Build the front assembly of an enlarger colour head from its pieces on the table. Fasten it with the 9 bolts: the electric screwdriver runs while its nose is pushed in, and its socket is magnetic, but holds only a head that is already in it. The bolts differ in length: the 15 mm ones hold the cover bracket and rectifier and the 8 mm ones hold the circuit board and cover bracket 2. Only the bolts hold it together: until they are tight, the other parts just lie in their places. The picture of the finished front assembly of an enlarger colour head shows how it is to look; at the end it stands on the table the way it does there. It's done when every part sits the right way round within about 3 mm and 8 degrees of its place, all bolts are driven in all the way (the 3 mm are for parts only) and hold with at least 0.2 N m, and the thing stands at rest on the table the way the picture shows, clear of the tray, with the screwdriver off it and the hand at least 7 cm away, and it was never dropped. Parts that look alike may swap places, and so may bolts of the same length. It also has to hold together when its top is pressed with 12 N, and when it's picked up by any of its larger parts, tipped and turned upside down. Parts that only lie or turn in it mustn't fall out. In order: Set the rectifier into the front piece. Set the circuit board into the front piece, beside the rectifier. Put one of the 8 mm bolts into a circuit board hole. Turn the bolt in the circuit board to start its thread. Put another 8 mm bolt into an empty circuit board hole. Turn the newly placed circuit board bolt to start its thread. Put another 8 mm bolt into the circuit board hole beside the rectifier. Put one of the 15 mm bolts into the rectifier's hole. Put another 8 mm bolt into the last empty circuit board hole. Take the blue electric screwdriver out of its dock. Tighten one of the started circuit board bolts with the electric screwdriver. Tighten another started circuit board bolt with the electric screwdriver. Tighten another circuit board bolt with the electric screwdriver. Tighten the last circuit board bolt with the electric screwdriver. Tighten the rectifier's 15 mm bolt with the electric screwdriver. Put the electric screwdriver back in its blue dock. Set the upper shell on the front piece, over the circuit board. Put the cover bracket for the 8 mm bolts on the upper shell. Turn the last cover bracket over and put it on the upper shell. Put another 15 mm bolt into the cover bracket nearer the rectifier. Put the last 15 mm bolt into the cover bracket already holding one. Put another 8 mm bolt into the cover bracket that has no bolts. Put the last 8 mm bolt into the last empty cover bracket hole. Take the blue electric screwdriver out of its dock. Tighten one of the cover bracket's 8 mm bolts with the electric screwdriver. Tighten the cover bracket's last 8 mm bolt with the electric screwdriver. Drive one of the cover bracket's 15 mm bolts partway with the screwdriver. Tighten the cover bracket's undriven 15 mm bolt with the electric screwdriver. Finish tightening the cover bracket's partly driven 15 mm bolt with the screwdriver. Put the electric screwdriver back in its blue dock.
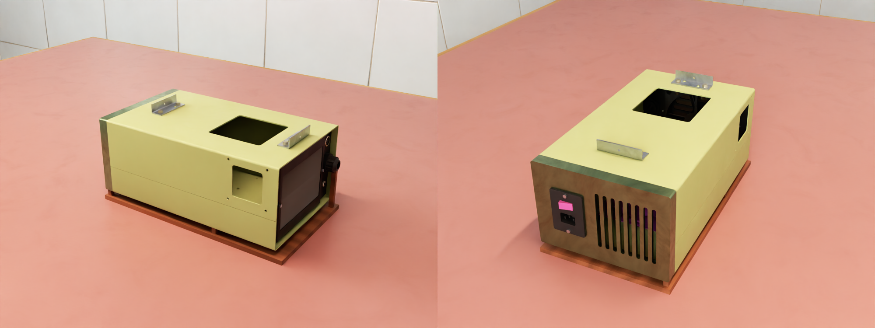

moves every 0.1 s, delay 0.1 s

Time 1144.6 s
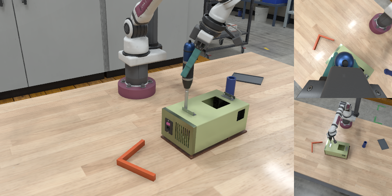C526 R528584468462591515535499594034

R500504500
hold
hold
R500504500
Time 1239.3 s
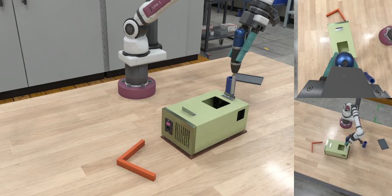C526 R569580485461591487466499594034

R502510501
R502510501
R501508500
R500506500
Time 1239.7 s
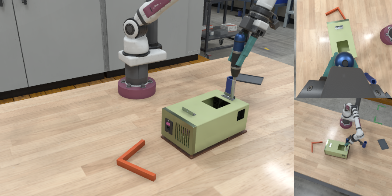C526 R569584485461591487466499594034

R500505500
R500504500500500500500
R500504500
hold
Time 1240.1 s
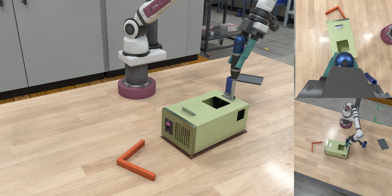C526 R569585485461591487466499594034

hold
hold
hold
hold
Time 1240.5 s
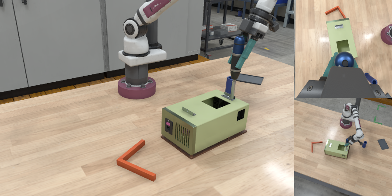C526 R569585485461591487466499594034

hold
hold
hold
hold
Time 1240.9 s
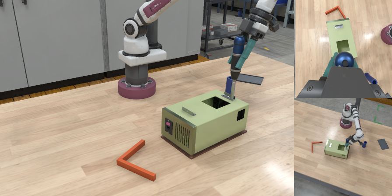C526 R569585485461591487466499594034

hold
hold
R500503500
hold
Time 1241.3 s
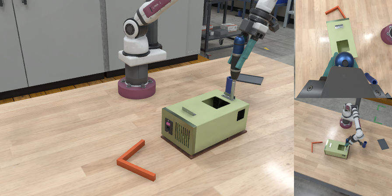C526 R569585485461591487466499594034

R500502500
hold
hold
hold
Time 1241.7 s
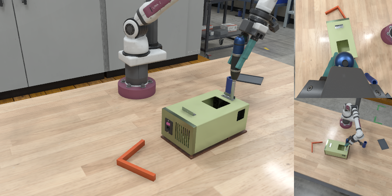C526 R569585485461591487466499594034

hold
hold
hold
hold
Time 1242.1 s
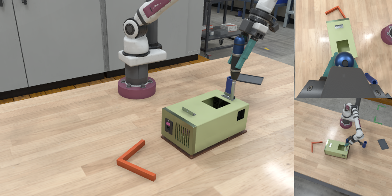C526 R569585485461591487466499594034

hold
hold
hold
hold
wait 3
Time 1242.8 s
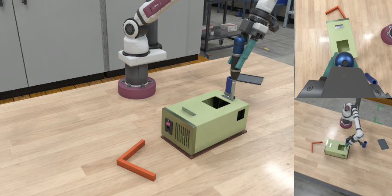C526 R569585485461591487466499594034

hold
hold
R500503500
hold
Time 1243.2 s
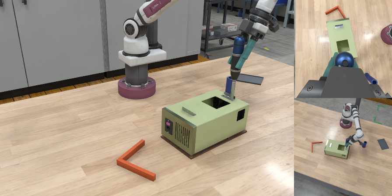C526 R569585485461591487466499594034

hold
hold
hold
hold
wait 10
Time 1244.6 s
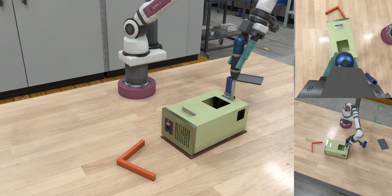C526 R569585485461591487466499594034

hold
hold
hold
hold
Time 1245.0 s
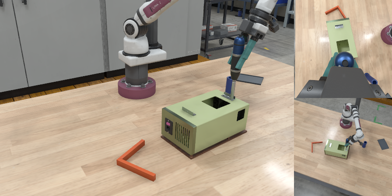C526 R569585485461591487466499594034

hold
hold
hold
hold
hold
hold
hold
R500503500
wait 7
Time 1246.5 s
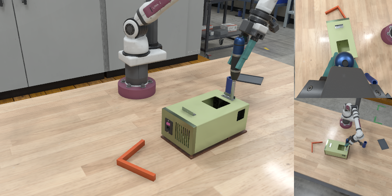C526 R569586485461591487466499594034

hold
hold
hold
hold
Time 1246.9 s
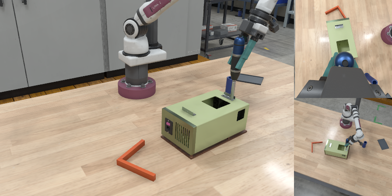C526 R569586485461591487466499594034

hold
hold
hold
hold
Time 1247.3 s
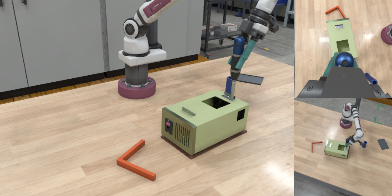C526 R569586485461591487466499594034

hold
hold
hold
hold
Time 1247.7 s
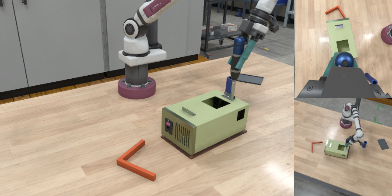C526 R569586485461591487466499594034

hold
hold
hold
hold
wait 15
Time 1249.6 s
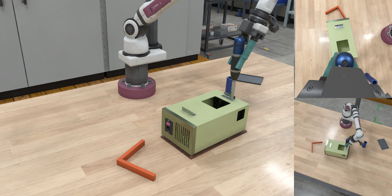C526 R569586485461591487466499594034

hold
hold
hold
hold
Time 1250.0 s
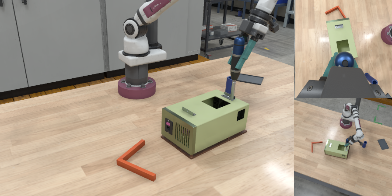C526 R569586485461591487466499594034

hold
hold
hold
hold
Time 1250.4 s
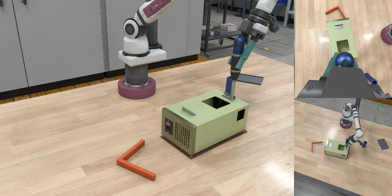C526 R569586485461591487466499594034

hold
hold
hold
hold
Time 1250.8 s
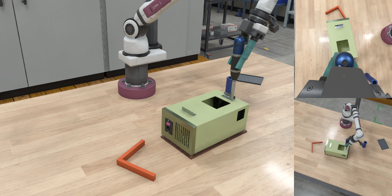C526 R569586485461591487466499594034

hold
hold
hold
hold
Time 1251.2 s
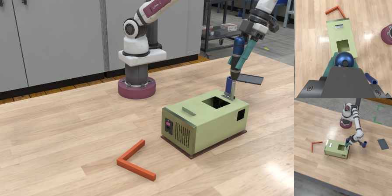C526 R569586485461591487466499594034

hold
hold
hold
hold
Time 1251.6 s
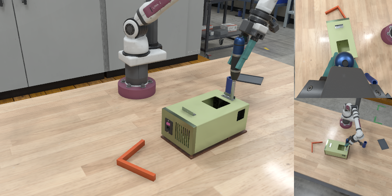C526 R569586485461591487466499594034

hold
hold
hold
hold
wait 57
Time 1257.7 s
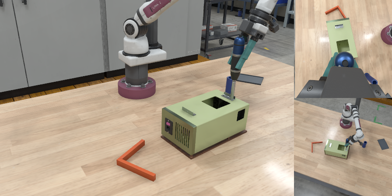C526 R569586485461591487466499594034

hold
hold
hold
hold
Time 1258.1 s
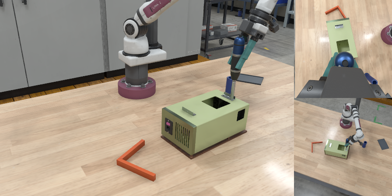C526 R569586485461591487466499594034

hold
hold
hold
hold
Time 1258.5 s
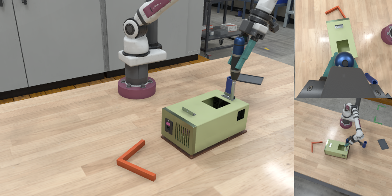C526 R569586485461591487466499594034

hold
hold
hold
hold
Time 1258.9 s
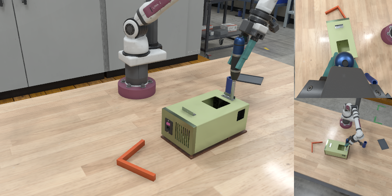C526 R569586485461591487466499594034

hold
hold
hold
hold
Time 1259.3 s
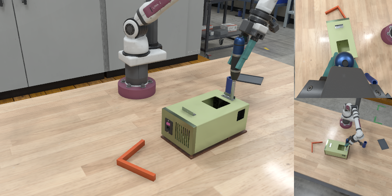C526 R569586485461591487466499594034

hold
hold
hold
hold
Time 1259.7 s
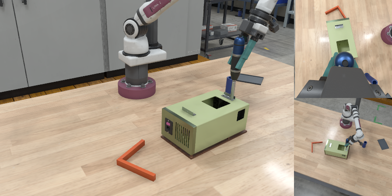C526 R569586485461591487466499594034

hold
hold
hold
hold
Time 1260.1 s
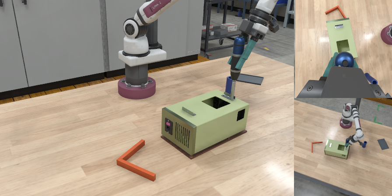C526 R569586485461591487466499594034

hold
hold
hold
hold
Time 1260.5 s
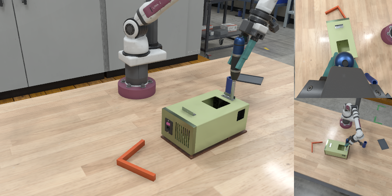C526 R569586485461591487466499594034

hold
hold
hold
hold
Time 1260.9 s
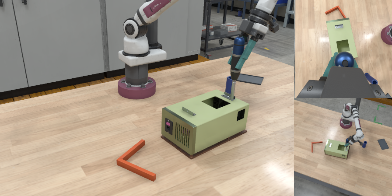C526 R569586485461591487466499594034

hold
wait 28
R499498500
R499492500
R501487505500501500500
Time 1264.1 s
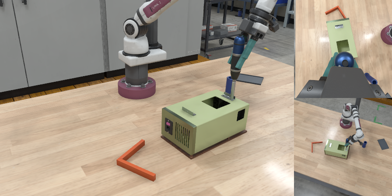C526 R569584485462591487466499594034

R503482512500503500500
R508488526500505500500
R512496540501508500500
R514501550501510500500
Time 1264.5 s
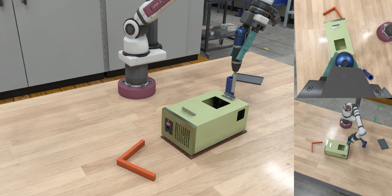C526 R572580495461591489473499596033

R513500553501511500500
R512500554501511500500
R513501555501511500500
R513501554501511500500
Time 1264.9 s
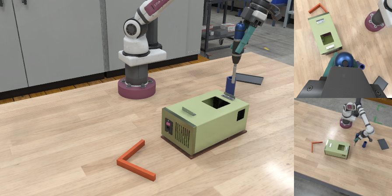C526 R577581516459591495487499599033

R514501553501511500500
R514501554500511500500
R514501554500511500500
R511504547501509500500
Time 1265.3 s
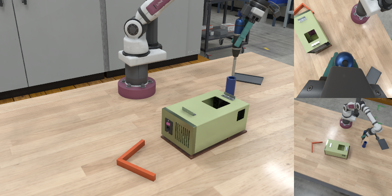C526 R583581538459591501502500600033

R509509538501507500500
R506513523501505500500
R503514510
R501510502
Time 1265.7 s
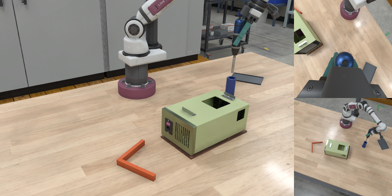C526 R585586549459591505509499600033

hold
hold
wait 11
R500502500
R500508500
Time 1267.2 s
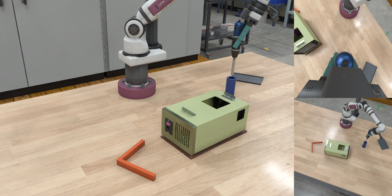C526 R585587549459591505509499600033

R499516500
R499523500
R500528500
R500531500
